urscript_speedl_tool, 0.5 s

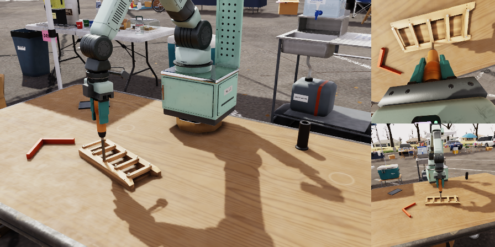R -273 432 1032, -4 100 -5, 69 -1 -73, 34. Camera 616, 0 40 92, 100 0 0

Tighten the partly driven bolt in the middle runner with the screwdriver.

speedl(in_tool([0.095, -0.002, 0.003, 0.00, -0.61, -0.01]), a=5)
rq_move(255)
